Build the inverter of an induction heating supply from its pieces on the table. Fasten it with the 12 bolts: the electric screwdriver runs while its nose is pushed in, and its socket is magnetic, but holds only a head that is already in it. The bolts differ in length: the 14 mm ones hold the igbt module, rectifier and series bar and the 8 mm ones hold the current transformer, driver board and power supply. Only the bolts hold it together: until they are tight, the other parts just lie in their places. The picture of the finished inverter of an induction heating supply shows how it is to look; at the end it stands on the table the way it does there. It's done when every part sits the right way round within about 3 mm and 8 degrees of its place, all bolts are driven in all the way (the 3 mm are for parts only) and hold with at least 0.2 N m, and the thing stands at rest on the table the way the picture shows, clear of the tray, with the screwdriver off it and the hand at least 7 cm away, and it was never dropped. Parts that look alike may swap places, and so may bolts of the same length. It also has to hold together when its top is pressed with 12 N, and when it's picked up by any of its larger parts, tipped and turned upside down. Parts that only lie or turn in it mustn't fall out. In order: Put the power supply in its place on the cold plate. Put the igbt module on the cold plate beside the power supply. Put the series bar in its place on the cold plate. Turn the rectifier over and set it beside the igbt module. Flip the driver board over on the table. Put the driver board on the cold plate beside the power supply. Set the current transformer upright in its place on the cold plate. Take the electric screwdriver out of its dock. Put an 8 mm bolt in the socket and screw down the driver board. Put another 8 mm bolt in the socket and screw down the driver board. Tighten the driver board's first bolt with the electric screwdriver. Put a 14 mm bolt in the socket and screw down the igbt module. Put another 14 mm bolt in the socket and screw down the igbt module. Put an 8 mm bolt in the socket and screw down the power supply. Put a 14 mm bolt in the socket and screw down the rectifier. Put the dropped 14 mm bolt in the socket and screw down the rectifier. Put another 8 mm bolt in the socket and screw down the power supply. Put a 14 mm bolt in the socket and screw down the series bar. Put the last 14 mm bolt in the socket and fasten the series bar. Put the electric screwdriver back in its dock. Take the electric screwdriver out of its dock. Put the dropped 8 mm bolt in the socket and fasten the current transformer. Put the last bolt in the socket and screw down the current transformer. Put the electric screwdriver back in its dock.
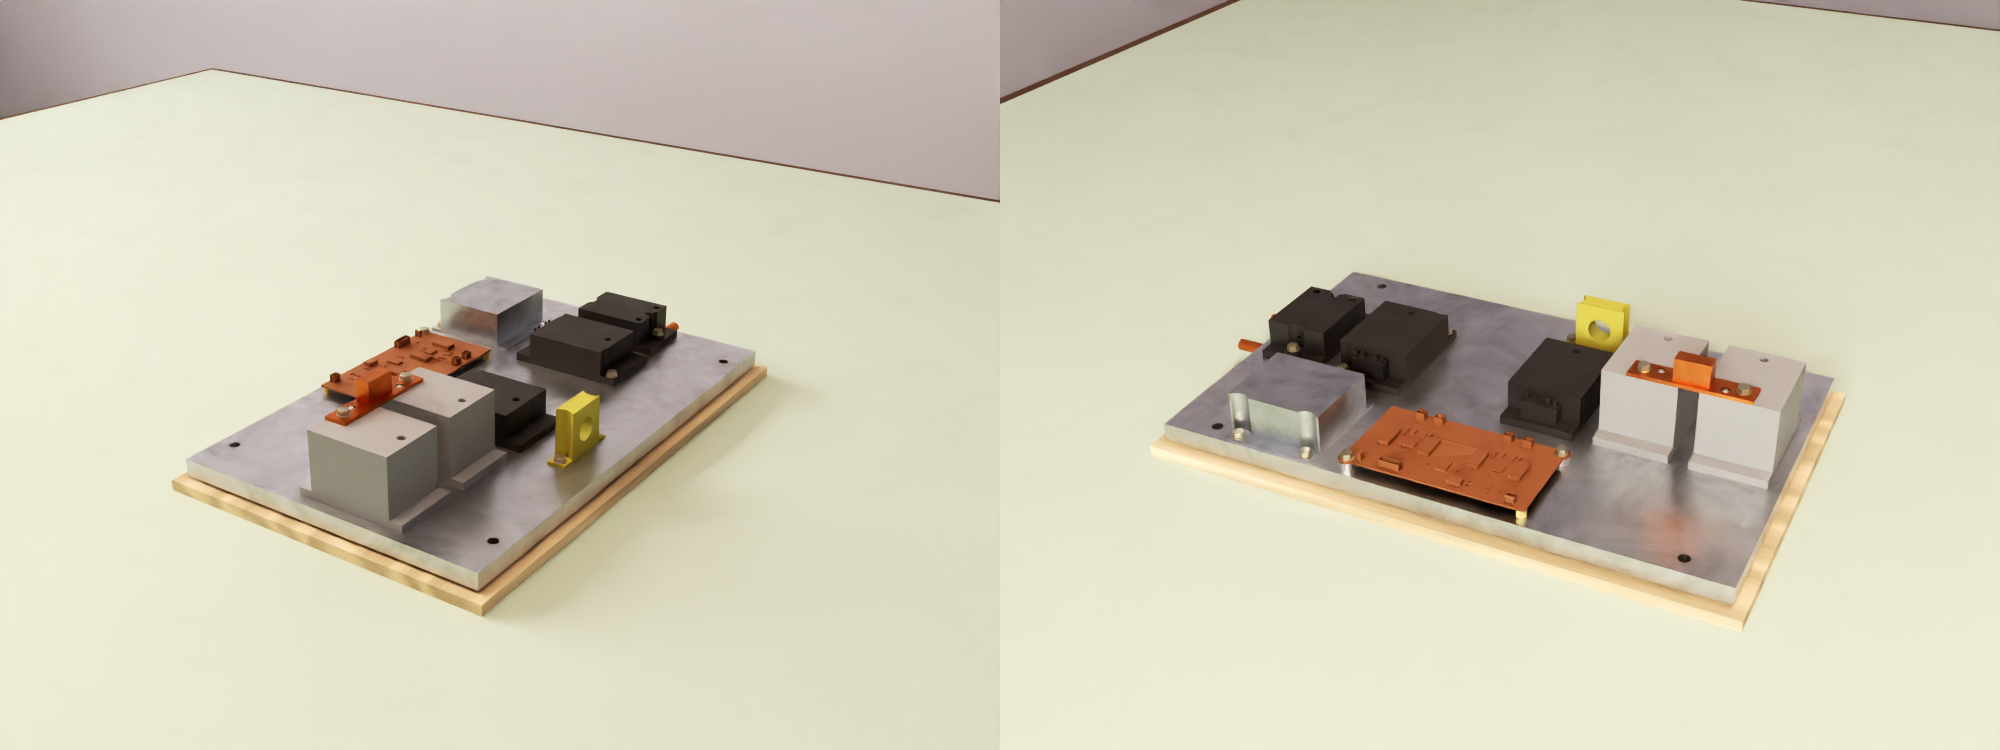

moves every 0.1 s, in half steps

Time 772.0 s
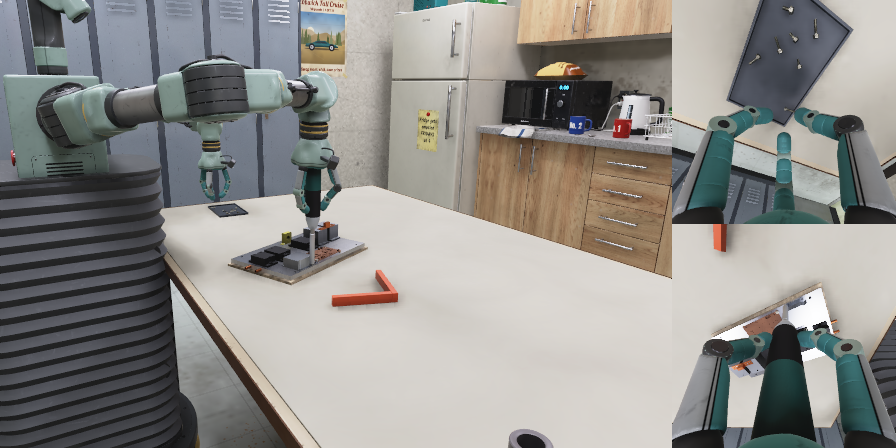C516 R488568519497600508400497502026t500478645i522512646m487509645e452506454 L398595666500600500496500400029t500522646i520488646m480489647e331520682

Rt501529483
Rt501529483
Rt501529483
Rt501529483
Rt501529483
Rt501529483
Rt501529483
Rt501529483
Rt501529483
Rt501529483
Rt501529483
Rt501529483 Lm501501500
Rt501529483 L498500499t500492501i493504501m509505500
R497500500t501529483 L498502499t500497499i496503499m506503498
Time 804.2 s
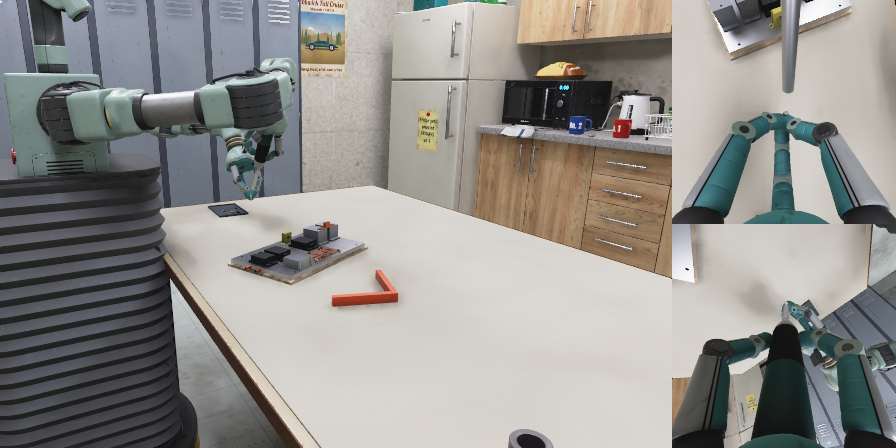C516 R452547584475580554434445551026t500478645i522513646m488510645e462511483 L439582608530579446444469423000t500503646i505499645m496495647e358536672

hold
hold
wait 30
Ri464477473
hold
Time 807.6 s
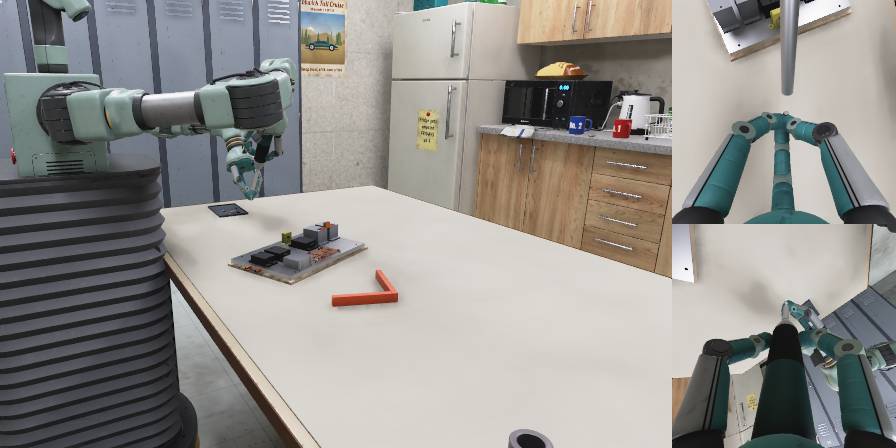C516 R452547585475580554434445551026t500478645i522513646m488510645e463511483 L439582608530578446444469423000t500503646i505499645m496495647e358536672

hold
hold
hold
hold
Ri464478474
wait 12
R497494498501498498500 L500494497502500501500
R496494499503492495500 L500486493507498507500
R496494499504486491500 L504478488513494516500
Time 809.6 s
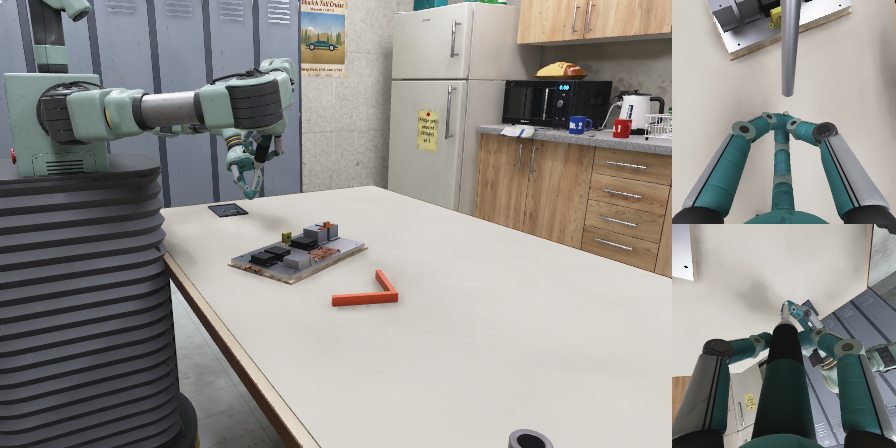C516 R452547585475580554433445550026t500478645i522513646m488510645e463511483 L439581608530579447445469423000t500503646i505499645m496495647e359535672

R497496500504488491500 L505470482517492521500
R498496499 L507468480518492523500
L505472482515494518500
Rm531480472 L505478486
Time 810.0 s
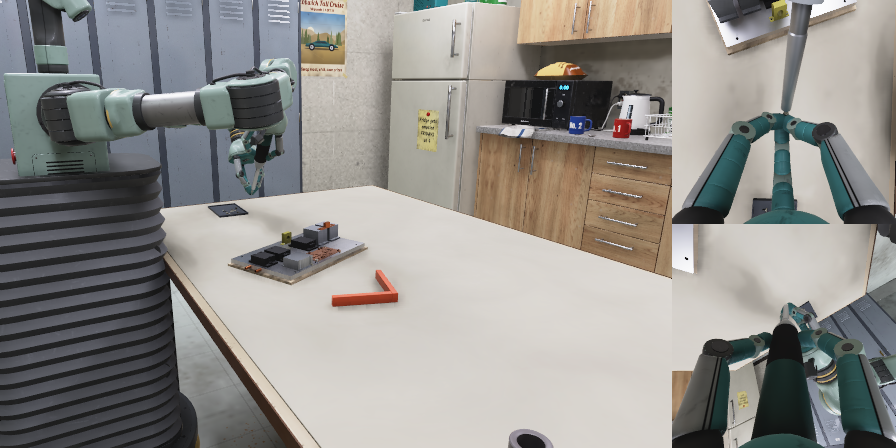C516 R452547585475580554428447545026t500478645i522513646m488510645e463511483 L440577605522587456452470418000t500503646i505499645m496495647e367528669

L502484494
hold
hold
hold
hold
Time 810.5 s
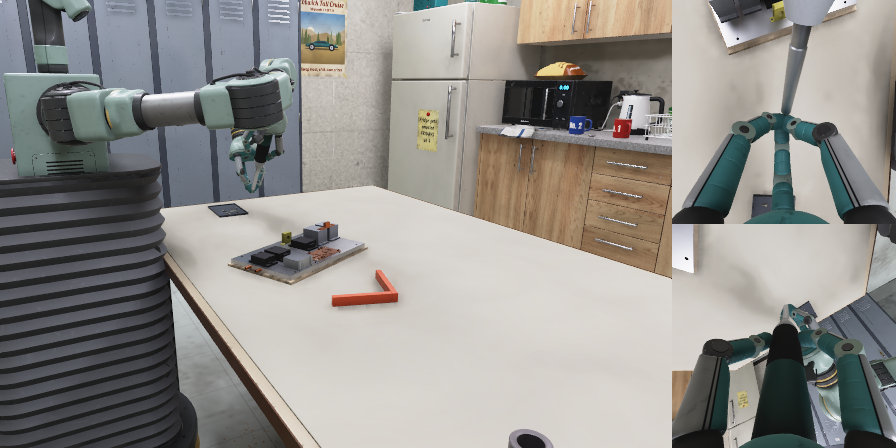C516 R452547585475580554428447545026t500478645i522513646m488510645e463511483 L440576604521588457453470417000t500503646i505499645m496495647e368526668

L497498498
hold
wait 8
Ri463478474
hold
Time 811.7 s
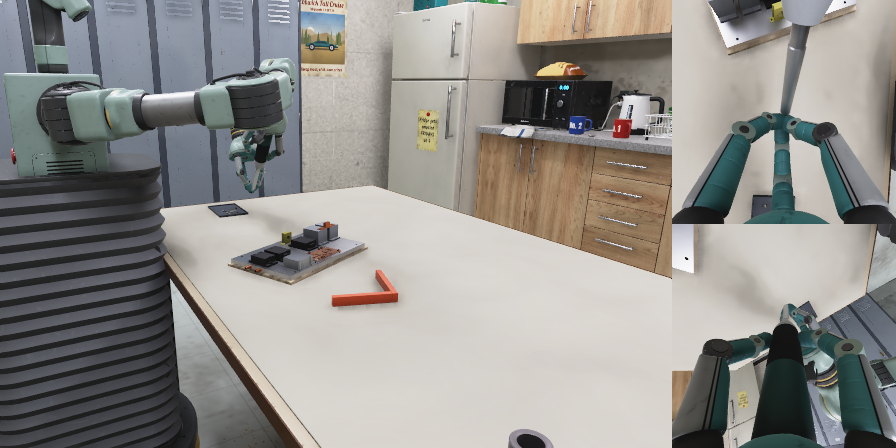C516 R452547585475580554428447545026t500478645i522513646m488510645e463511483 L440576604521588457453470417000t500503646i505499645m496495647e368526668

L498496499
L500496500
L501496498
L501494498
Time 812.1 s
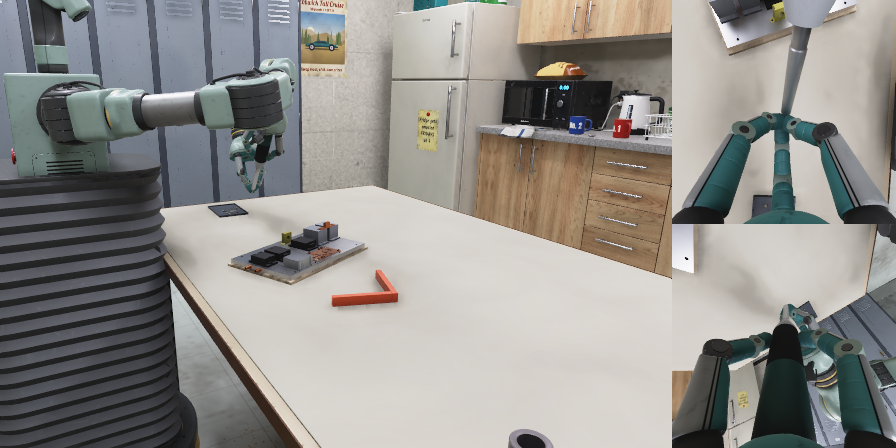C516 R452547585475580554428447545026t500478645i522513646m487510645e463511483 L440576604521588457453470417000t500503646i505499645m496495647e369526668

Ri464478473 L500494497
hold
hold
L500496497
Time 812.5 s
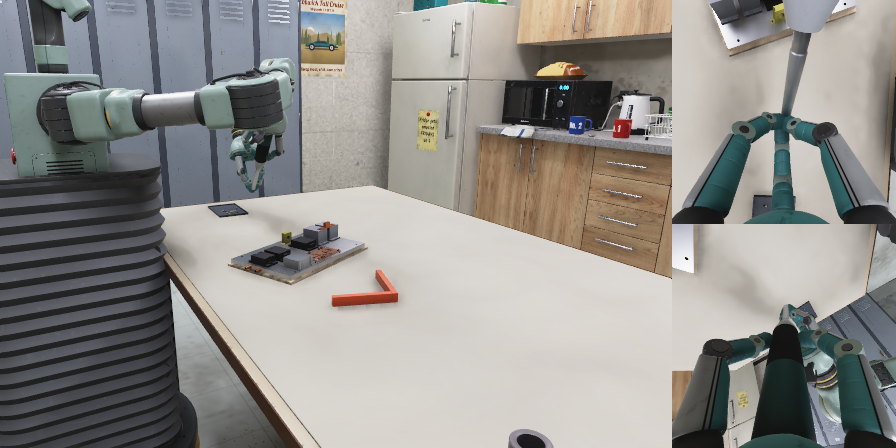C516 R452547585475580554428447545026t500478645i522513646m487510645e463511483 L441575604521588457453470417000t500503646i505499645m496495647e369525668

L500496500
hold
L497496500
L496496499
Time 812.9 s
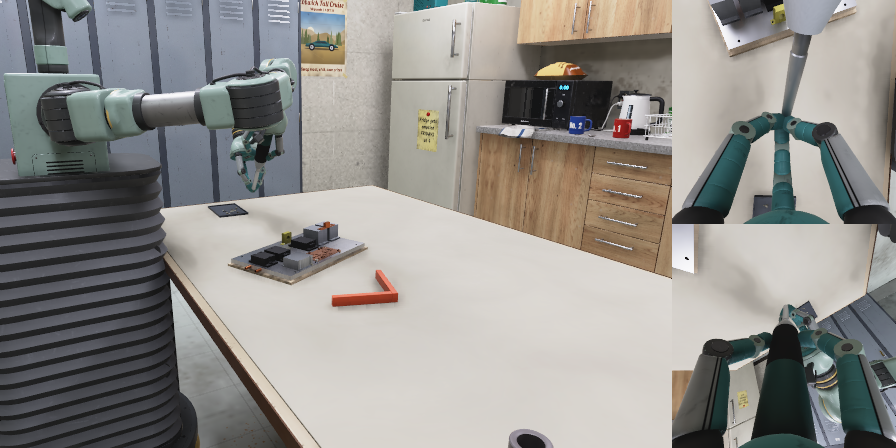C516 R452547585475580554428447545026t500478645i522513646m487510645e463511483 L441575604521588457452470417000t500503646i505499645m496494647e369525668

L495496497
hold
L498498496
R497496498500498500500 L500498497
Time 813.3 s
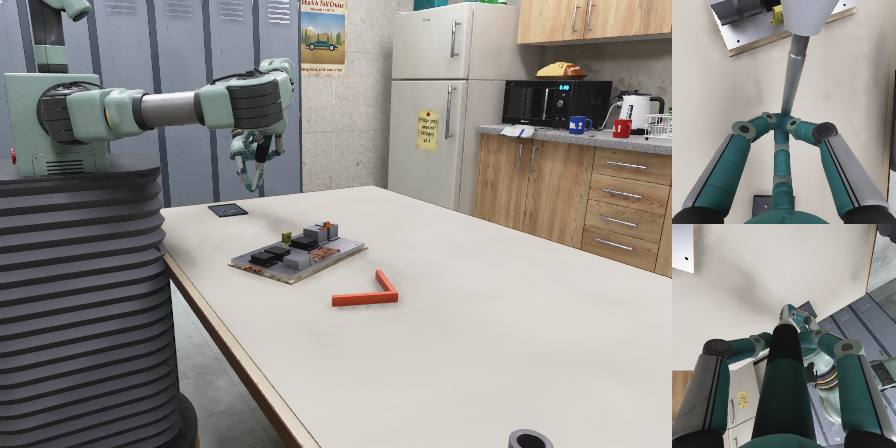C516 R452547585475580554428447545026t500478645i522513646m487509645e463511483 L441575604521588457453470417000t500503646i505499645m496494647e369525668

L501498498
L502498501
Rm532480472 L499496502
hold
L494494501
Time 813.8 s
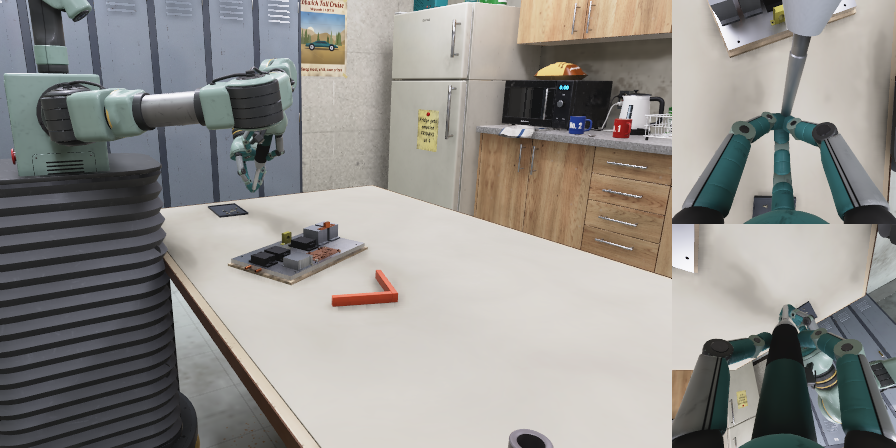C516 R452547584475580554428447545026t500478645i522513646m487509645e462511483 L441575604521588457452470417000t500503646i505499645m496494647e369525667

hold
L494496498
R497496500 L496498495
L498498496
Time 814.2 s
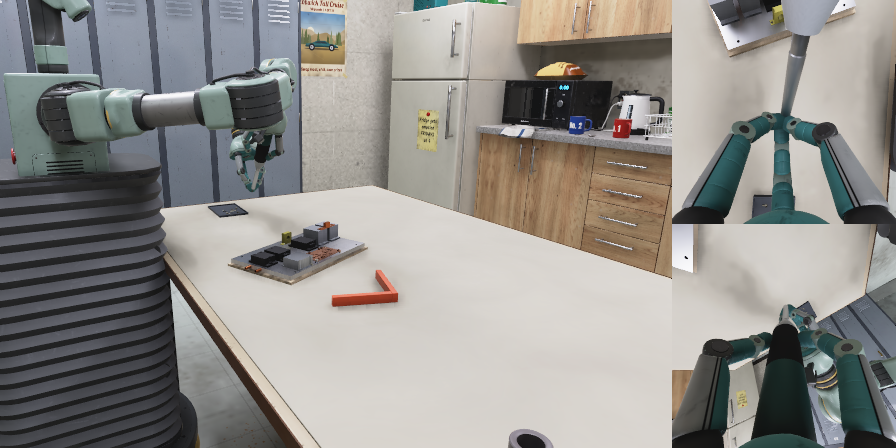C516 R452547584475580555428447544026t500478645i522513646m487509645e462511483 L441575604521588457453470417000t500503646i505499645m496494647e369525668

hold
L500496500
hold
L498494499
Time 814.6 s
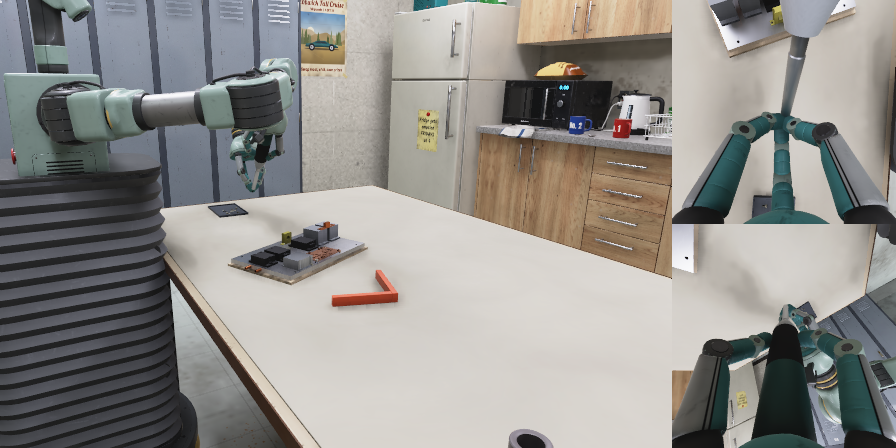C516 R452547585475580554428447545026t500478645i522513646m487509645e463511483 L441575604521588457453470417000t500503646i505499645m496494647e369525668

hold
L497496500
L496502502
L494506505
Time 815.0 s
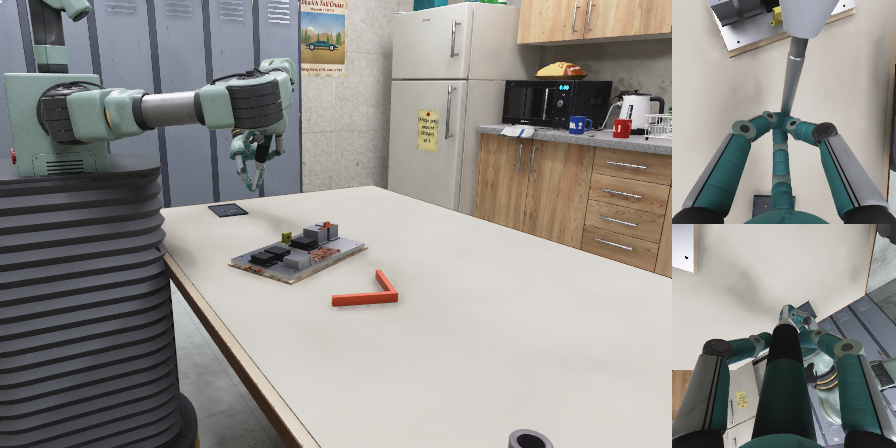C516 R452547585475580554428447545026t500478645i522513646m487509645e463511483 L441575604521588457452470417000t500503646i506501645m498493646e369525668

L494512508
L490518515
L484526526
L479530534t500471477
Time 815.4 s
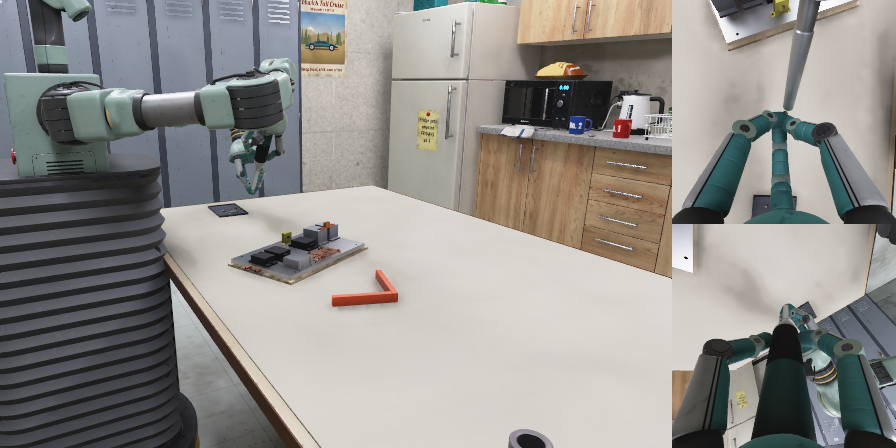C516 R452547585475580554428447544026t500478645i522513646m487509645e463511483 L440578606521588457453470417000t500503646i506501645m499493646e367527669

L478530538
L481528533
L487518522
hold
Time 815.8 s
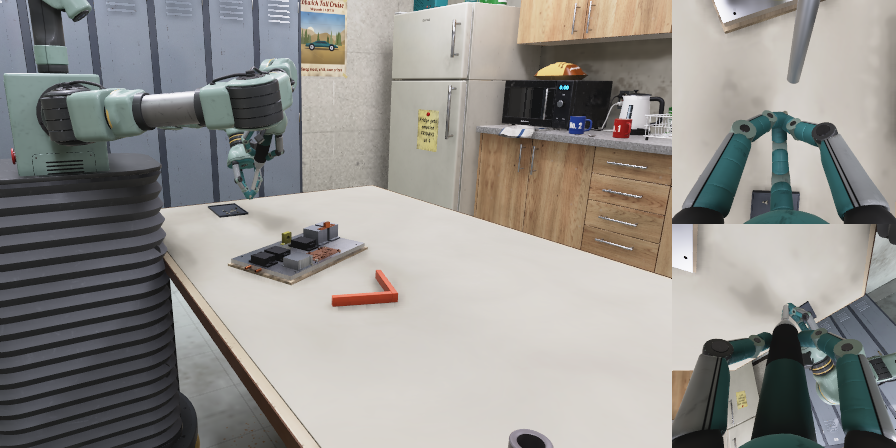C516 R452547585475580554428447544026t500478645i522513646m487509645e463511483 L437582611521588456452470417000t500503646i506501645m499493646e363529671

hold
hold
hold
hold
hold
hold
hold
hold
hold
hold
hold
hold
hold
Ri464477473
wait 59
Rm532481473
hold
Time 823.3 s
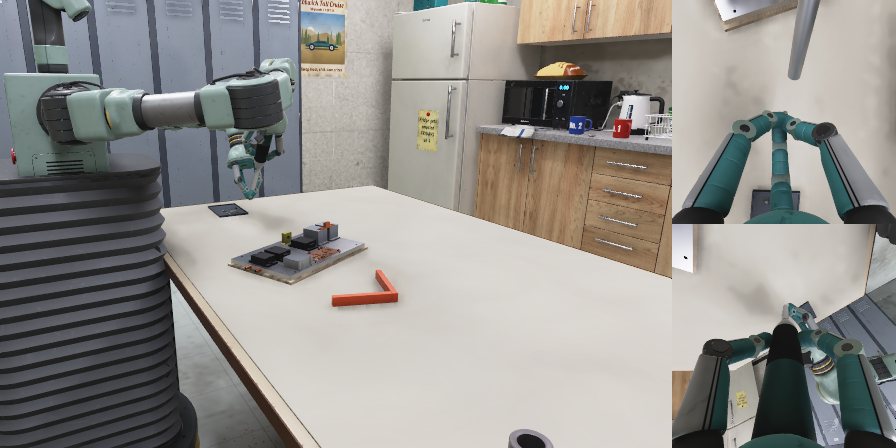C516 R452547585475580554428447544026t500478645i522512646m488510645e463511483 L437583612521588457453470417000t500503646i506501645m499493646e362529671

hold
Rm531480473
Li464517465m533524464
L494498505t500479484i472512476m525519475
L491498513502500501500t500495495i489503492m508509492
L480500528505498503500t500508501i503495501m488503502
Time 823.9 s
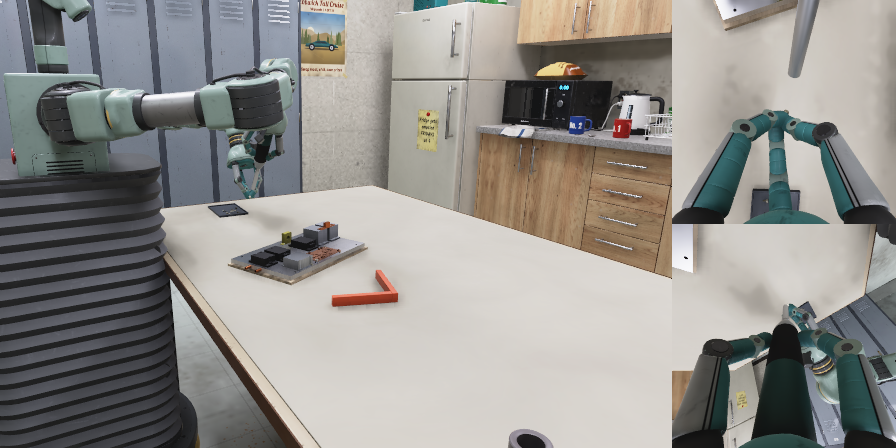C516 R452547585475580554428447544026t500478645i522512646m488509645e463511483 L437583612521588457453470417000t500503645i507502645m505492643e362529671

L471502541508494506500t500507501i503495501m488502503
L459506559514490512500t500513501i509491502m483498503
L448510574520486517500t500514501i511490501m485495502
L439514584528482522500i509491501m488495501
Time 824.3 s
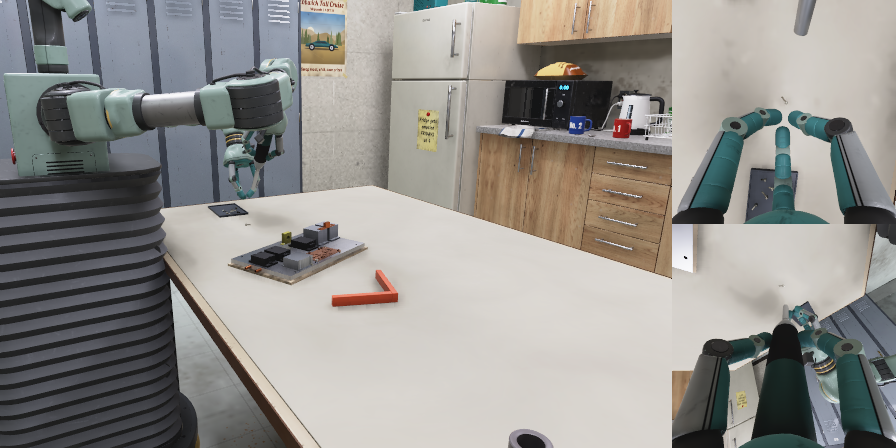C516 R452547585475580554428447544026t500478645i522512646m488509645e463511483 L431584621518591463458473413016t500517647i515494646m487491646e357527674

L433516592534478524500t500506500i505494500
Ri463478473 L432518594538476526500
L433520592539476525500
L439524580536478522500
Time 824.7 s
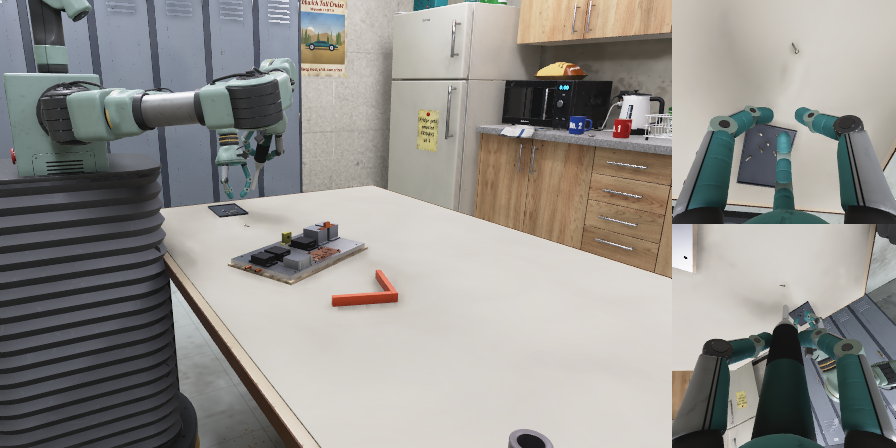C516 R452547585475580554428447544026t500478645i522513646m488509645e463511483 L421588636508598483472486405030t500523647i520489646m480488647e352521676

L448528566532482517500
L461528548524486514500
L473526535518490510500
L485522518
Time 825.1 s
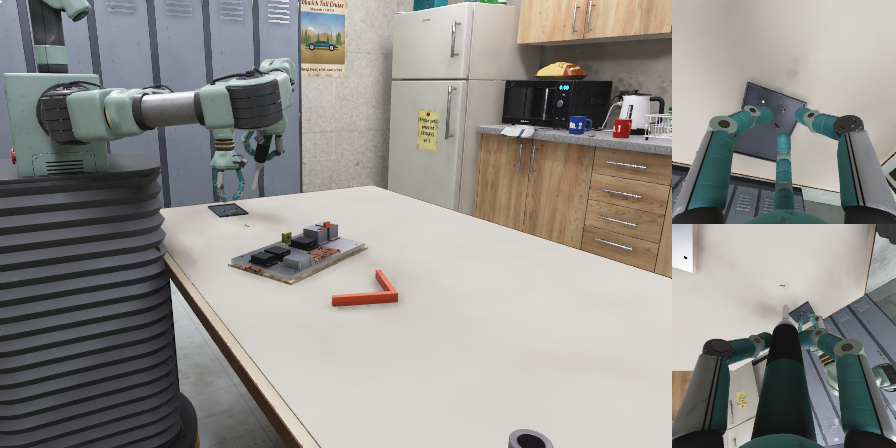C516 R452547585475580554428447545026t500478645i522513646m487509645e463511483 L413592646500600498481498402030t500523647i520489646m480488647e351519677

L491516509
L494510501
hold
hold
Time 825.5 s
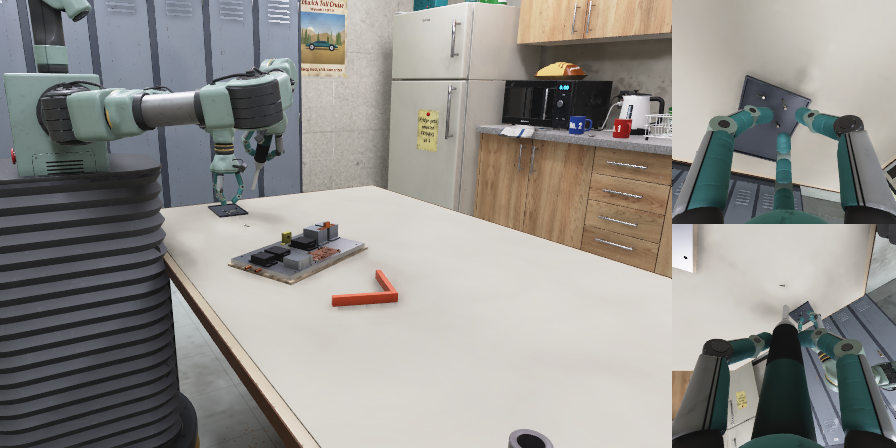C516 R452547585475580554428447544026t500478645i522513646m487509645e463511483 L413595647499600500482500402030t500523647i520489646m480488647e351520677

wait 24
Rm532481473
hold
hold
Ri464477472
hold
hold
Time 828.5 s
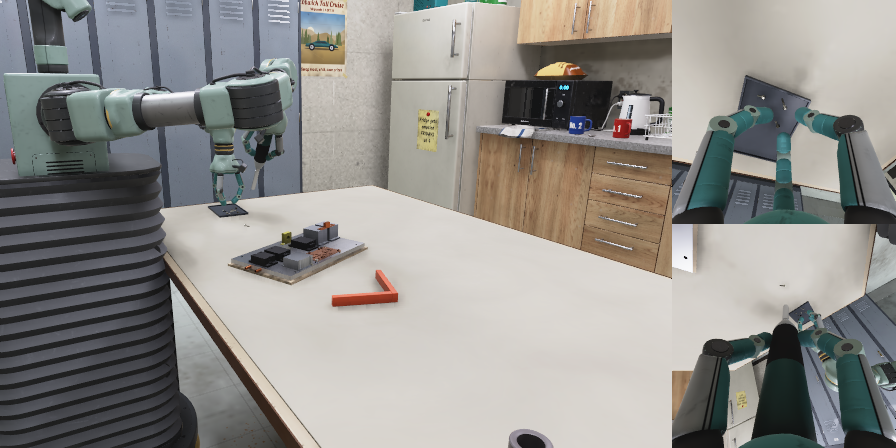C516 R452547585475580554428447544026t500478645i522512646m488510645e463511483 L412595647499600500482500402030t500523647i520489646m480488647e351520677

hold
hold
hold
hold
hold
hold
Rm531480473
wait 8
L498498499t500496500i497502500m504503500
L498500499t500489500i491505500m505503500
L498504499i491505500m505503500
L498510499t500495500i495503500m505503500
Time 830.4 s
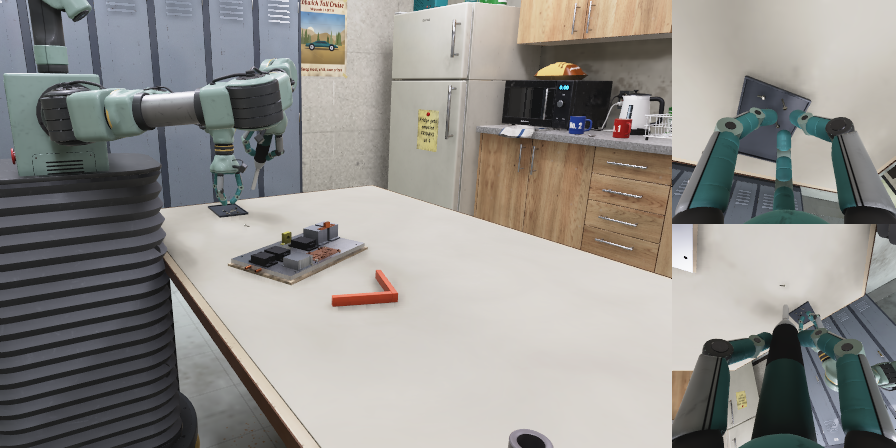C516 R452547585475580554428447544026t500478645i522512646m488509645e463511483 L413595647499600500482500402016t500514647i514492647m484491647e351520677

L497514498501500498500t500498500i497502500m505503500
L497516498t500494497i493504496m508505496
L497518498t500488494i486508491m514508491
L497518498t500500501i500500501m501500500
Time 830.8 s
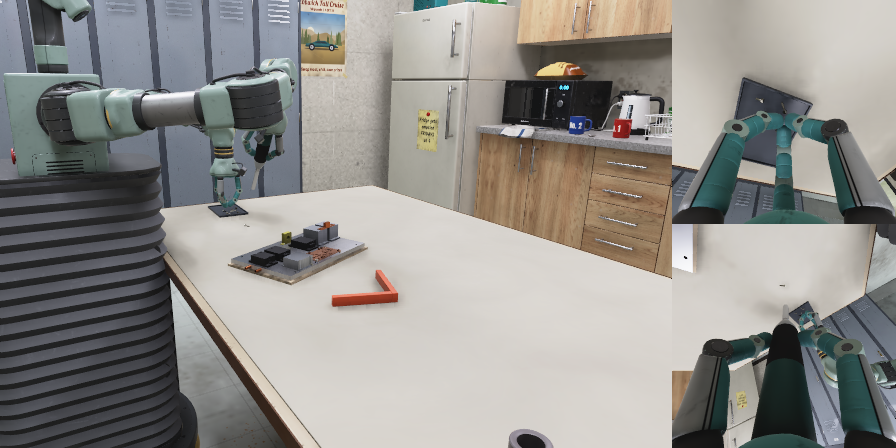C516 R452547585475580554428447544026t500478645i522512646m488509645e463511483 L412598647500600500482500402000t500508644i506496644m493496644e351521677

L497518498i504498503m497498503
L497518498t500504502
L498518499
L498516499
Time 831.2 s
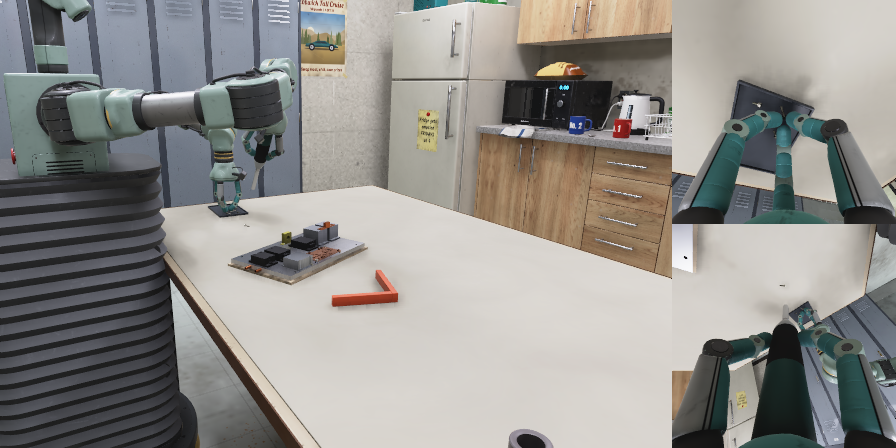C516 R452547585475580554428447544026t500478645i522512646m488509645e463511483 L412601647500600500482500402007t500512647i510494646m490494647e351523677

L498512499
hold
hold
hold
Lt500496500i497502500m504502500
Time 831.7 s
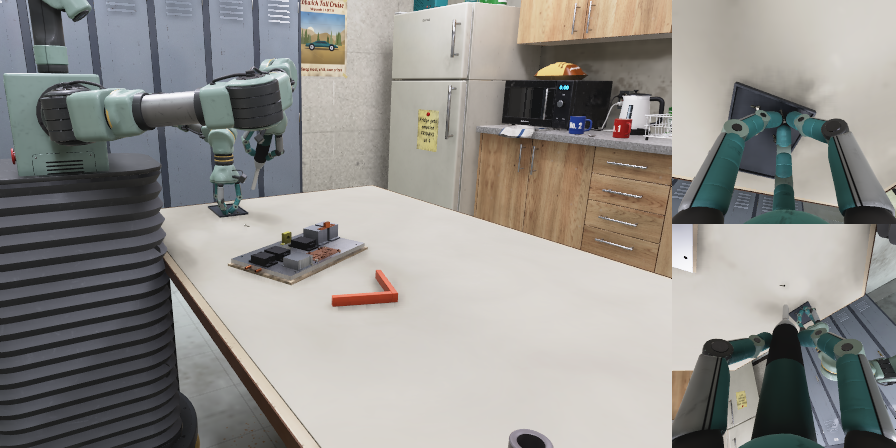C516 R452547585475580554428447544026t500478645i522512646m488509645e463511483 L412603647500600500482500402007t500512647i510494646m490494647e351524677

Lt500495500i496502500m504503500
Lt500495500i496502500m505503500
Lt500499499i499501499m501501499
Lt500495497i493504495m507504495
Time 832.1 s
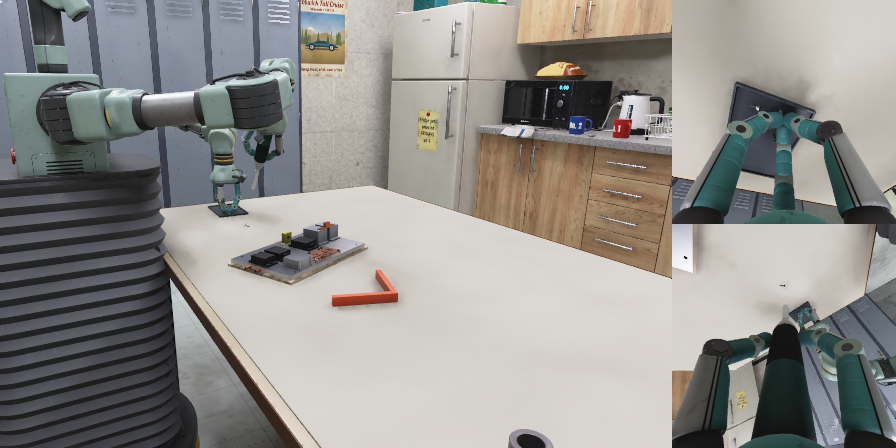C516 R452547585475580554428447544026t500478645i522512646m488509645e463511483 L412603647500600500482500402001t500508647i508496647m493496647e351524677

Lt500493497i491505495m508505495
Li492504496
Lt500496498
Ri463478472 Lt500497498
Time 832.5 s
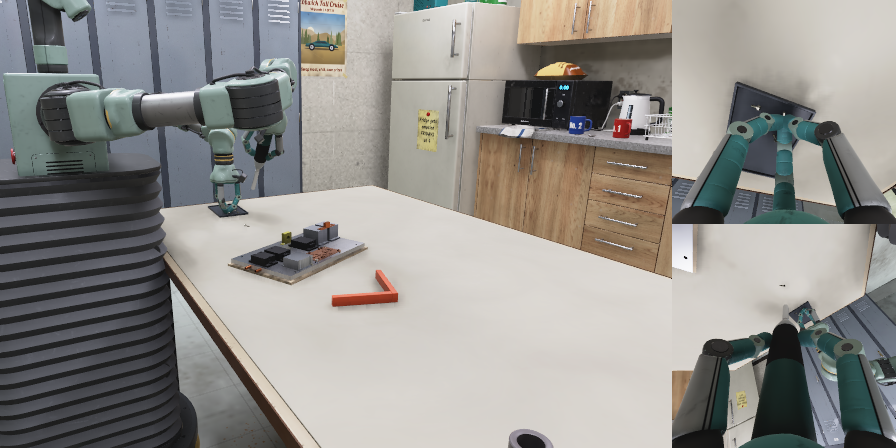C516 R452547585475580554428447544026t500478645i522512646m488509645e463511483 L412603647500600500482500402000t500505645i505497645m496499645e351524677

hold
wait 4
L496502499
L493502503
L489500505
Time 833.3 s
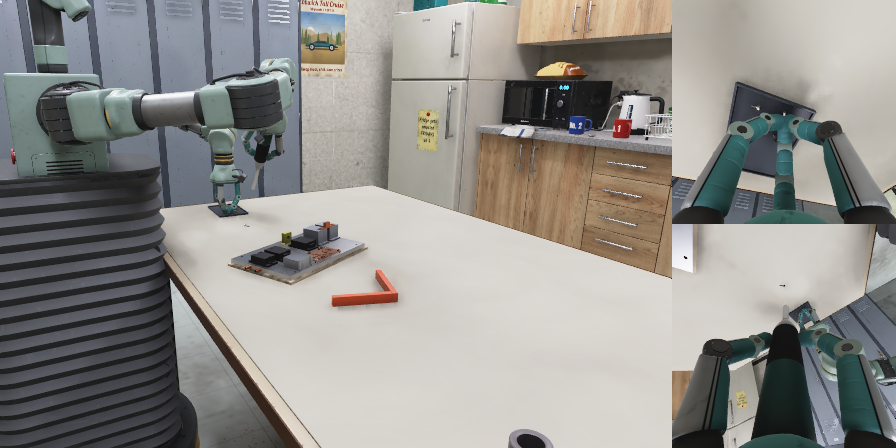C516 R452547585475580554428447544026t500478645i522513646m487509645e463511483 L412603647500600500482500402000t500505645i505497645m496499645e351524677

L483500507
L479500509
L480500508
L484500506t500498500i497502499m502500499
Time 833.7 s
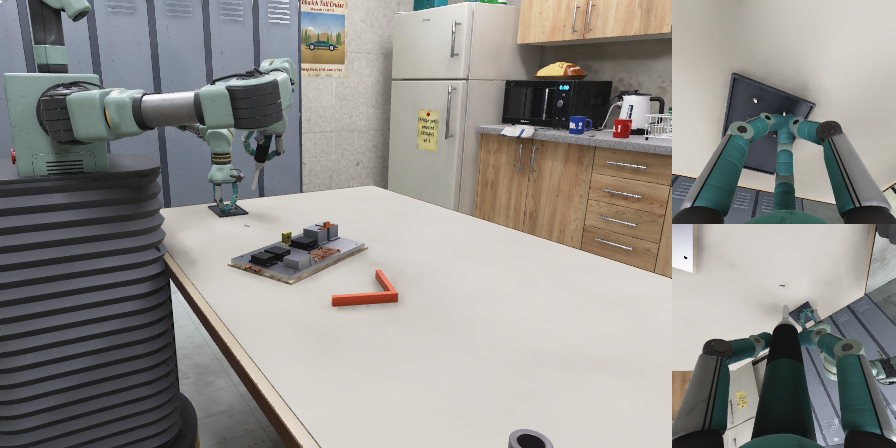C516 R452547585475580554428447544026t500478645i522513646m487509645e463511483 L410603648500600500482500402000t500505645i505497645m496499645e349524678

L489500505t500501500i501500500m499498500
Ri464477472 Lt500506501i505497501m495496501
Li505497501
hold
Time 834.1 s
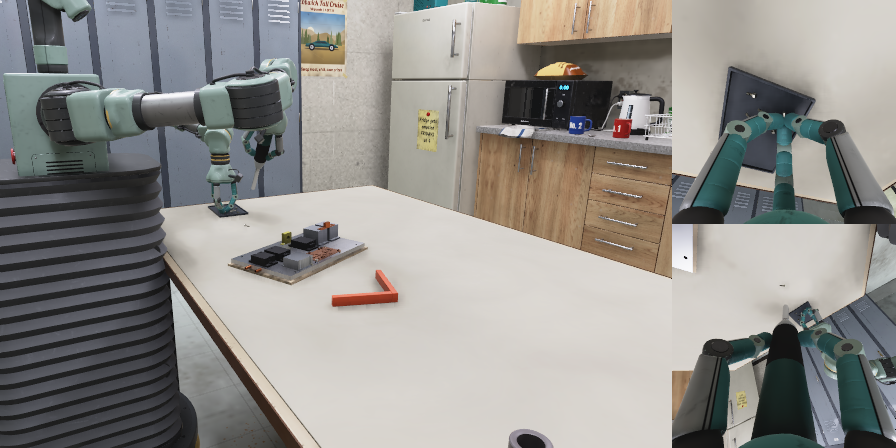C516 R452547585475580554428447544026t500478645i522513646m488509645e463511483 L409603649500600500482500402003t500510646i508495646m492496646e348524678

hold
Lm499499500
hold
L497496498
L497490498
L498482499t500506500i505497500m494497501
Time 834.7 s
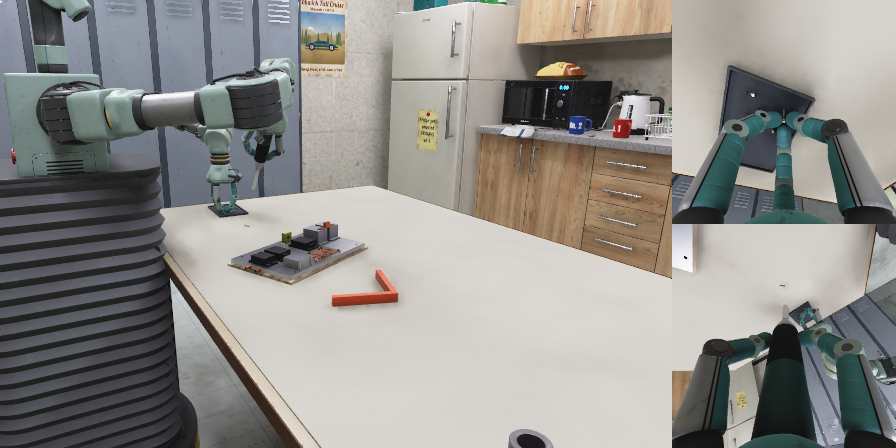C516 R452547585475580554428447544026t500478645i522513646m488509645e463511483 L409603649500600500482500402007t500512646i510494646m490494646e347524678

L498470499t500512500i510494500m490494501
L498462499
L498458499t500506500
L497462498
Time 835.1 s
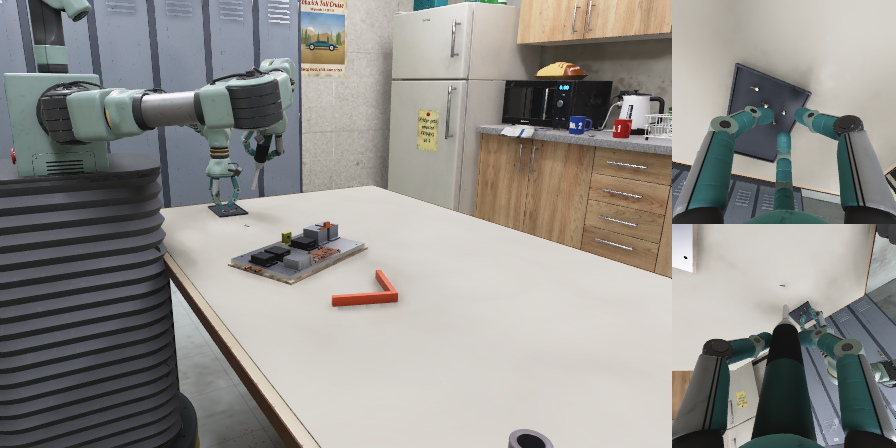C516 R452547585475580554428447544026t500478645i522513646m488509645e463511483 L409597649500600500482500402029t500523647i519489646m481489647e347521678

Rm531481474 L498474499
hold
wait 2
L498496499
hold
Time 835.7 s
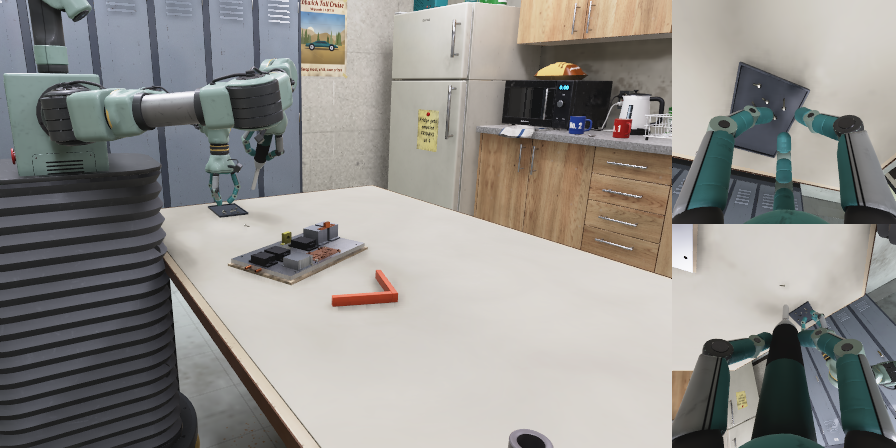C516 R452547585475580554428447545026t500478645i522513646m488510645e463511483 L409595649500600500482500402030t500523647i520488647m480489647e347520679

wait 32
Ri463478472
hold
hold
hold
hold
hold
L498498499500498500500t500493500i494504500m505503500
L498498499500490500500t500489500i491506500
L500498497500480500500t500495500i494504500m505503500
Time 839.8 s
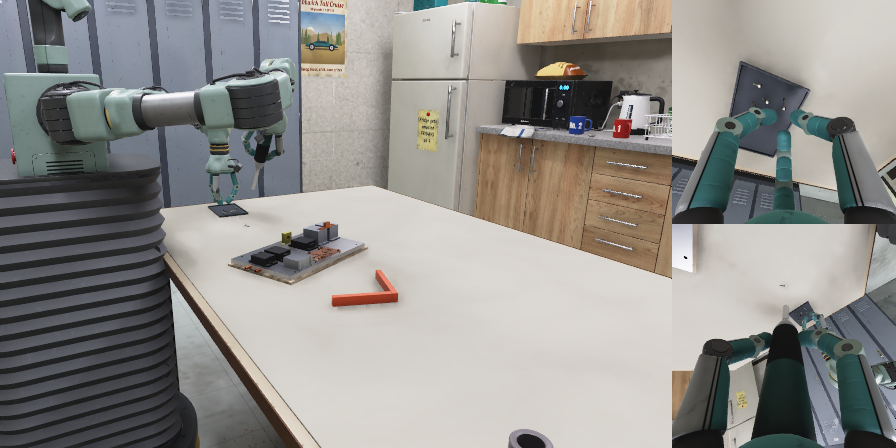C516 R452547585475580554428447544026t500478645i522513646m488510645e463511483 L409595649500600500483500401020t500517647i516491647m483490647e347520679

L500498497500464500500t500495500i495503500m505503500
L501498496500448500500t500497499i497502498m504502498
L501500496500432500500t500489495i487507492m513508492
L501500496500418500500t500482490i478512485m522512485
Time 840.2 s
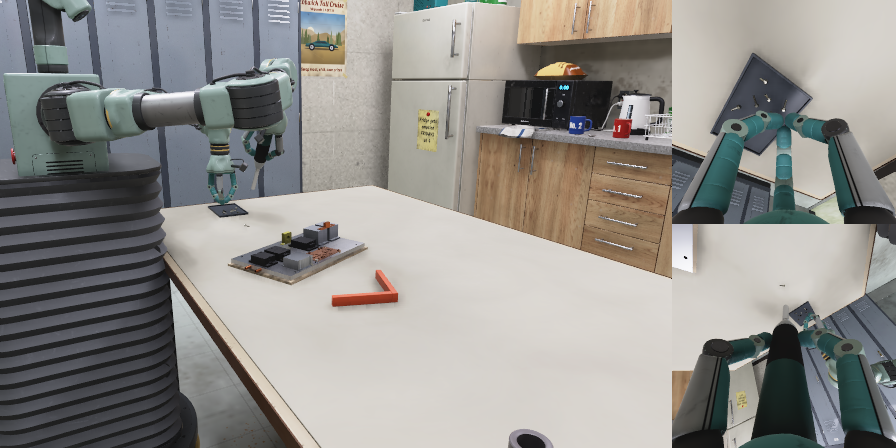C516 R452547585475580554428447544026t500478645i522513646m488510645e463511483 L409595649500600500508500400004t500510645i508495644m490494645e347521678

L501500496501410498500t500484491i480512486m520512486
L502500497501404498500i484509489m516509489
L501500496500402500500t500489494i486508491m514508491
L502500497500402500500t500490494i487507491m513507492
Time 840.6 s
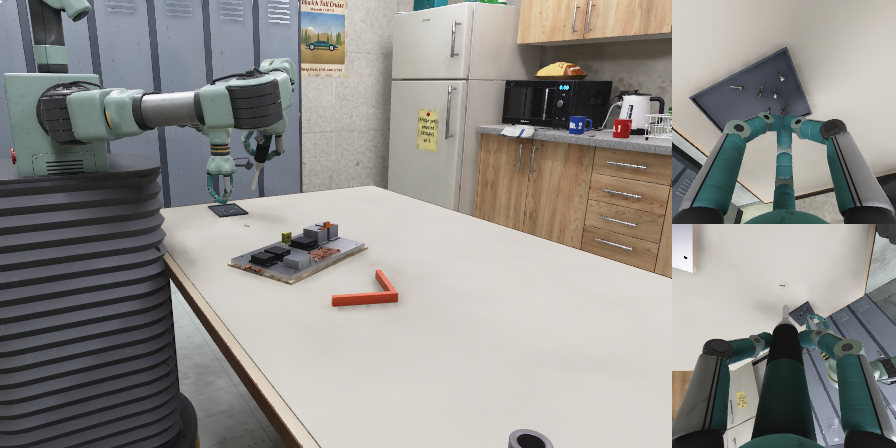C516 R452547585475580554428447544026t500478645i522513646m488510645e463511483 L410596648500600500561500421000t500507644i505497643m494497643e347524678

Ri464477472 L501500496500402500500t500491495i488507492m511506493
L502500497500402500500t500492496i490506494m510505494
L501500496500400500500t500493497i491505495m509504495
L502500497500400500500t500505503i505497504m496497504
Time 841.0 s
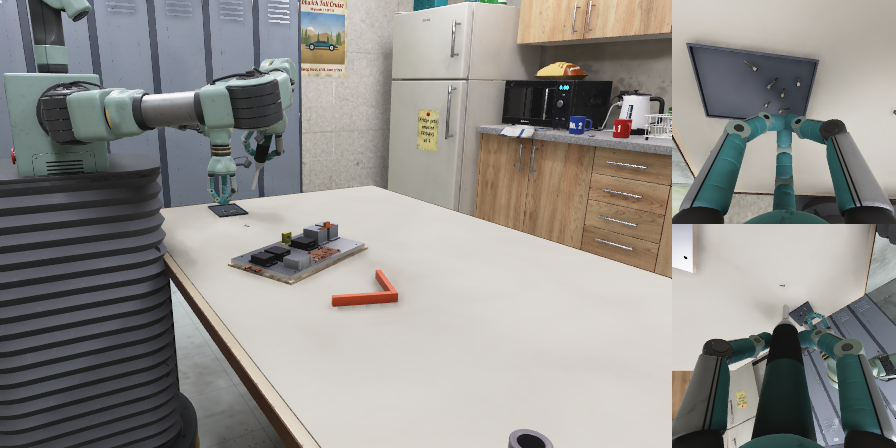C516 R452547585475580554428447544026t500478645i522513646m488510645e463511483 L410596648500600500590500457000t500507644i506497643m494497643e347528678

L501502496500400500500i505497503
L501500496500400500500
L501500496500400500500
L501500496500402500500
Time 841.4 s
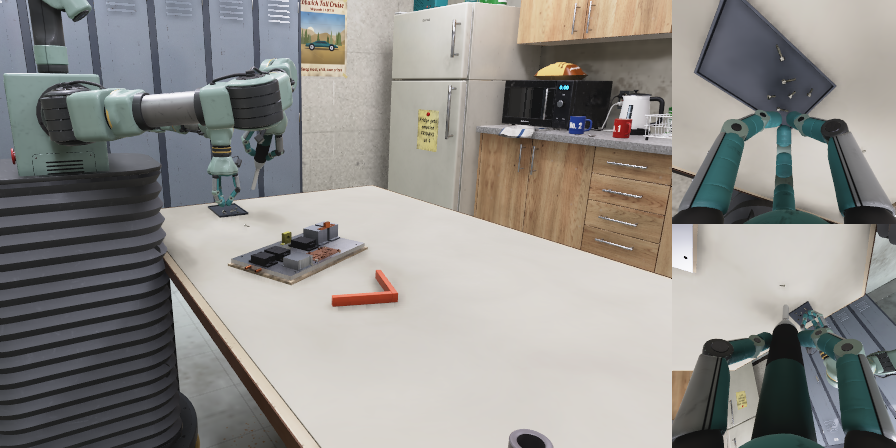C516 R452547585475580554428447544026t500478645i522513646m488510645e463511483 L410597647500600500598500518007t500512647i510494646m490494647e347532677

L501502498502402501500
L502500497502402501500
L502500497500400500500
L501500496500402500500
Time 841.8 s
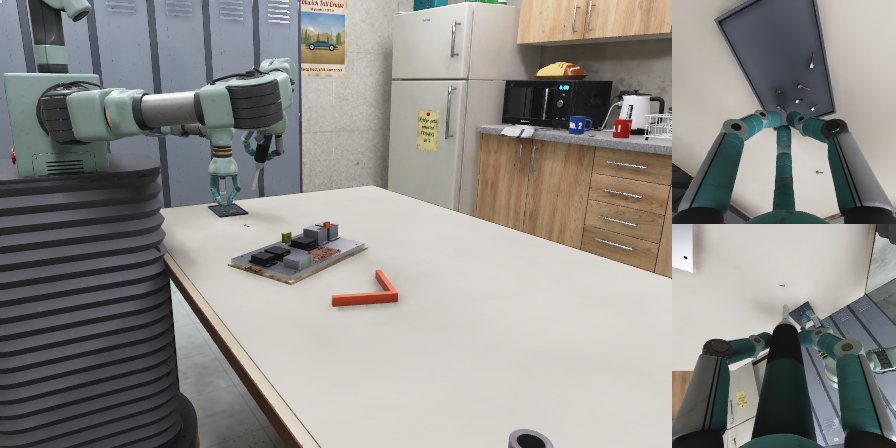C516 R452547585475580554428447544026t500478645i522513646m488510645e463511483 L411597647499600500580500560008t500512647i511494646m490494647e348536677

L501500496501404498500
L501500496501412498500
L501500496500422500500
L500500497500436500500
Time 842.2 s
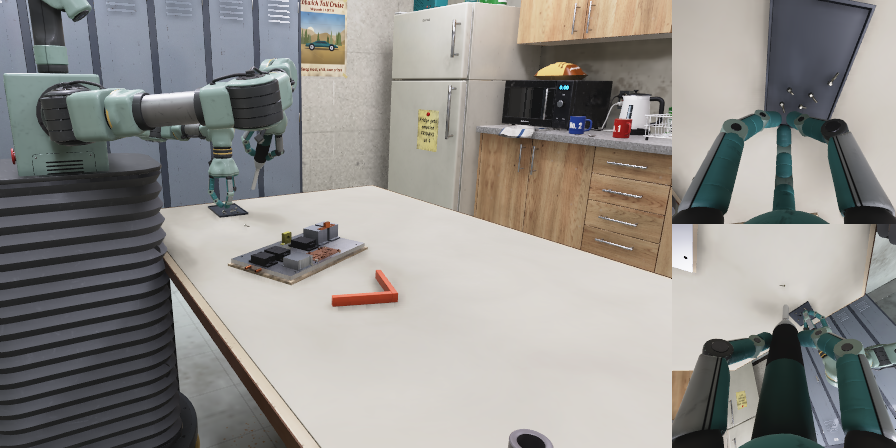C516 R452547585475580554428447544026t500478645i522513646m488510645e463511483 L411598646500600500537500593008t500512647i511494646m490494647e347540676

L500498497500454500500
L500498500500470500500
L498498499500484500500
hold
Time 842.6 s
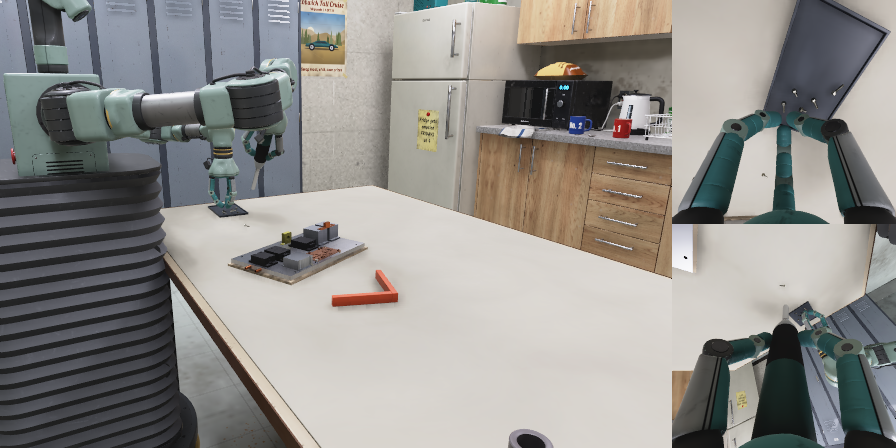C516 R452547585475580554428447544026t500478645i522513646m488510645e463511483 L412598646500600500520500598008t500512647i511494646m490494647e348541675

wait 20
Ri463478472
hold
hold
hold
hold
hold
hold
hold
L498500499
L498504499
L498512499
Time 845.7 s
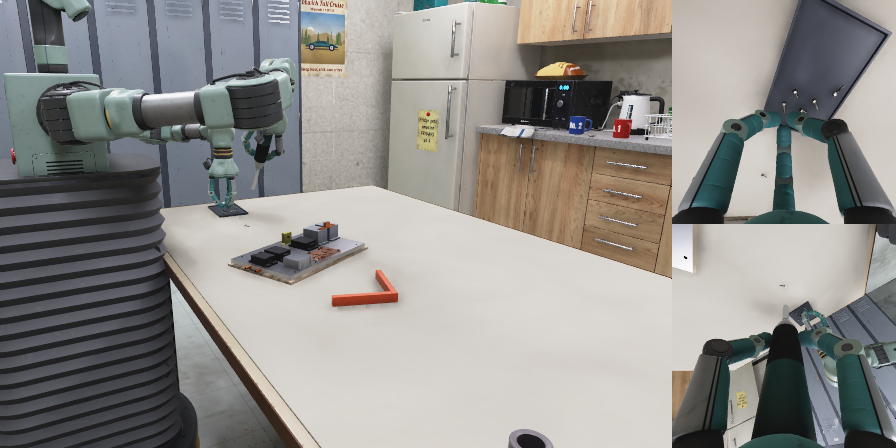C516 R452547585475580554428447544026t500478645i522513646m488510645e463511483 L411598646500600500520500598008t500512647i511494646m490494647e347542675

L498520499
L498522499501500498500
L498522499
L498518499
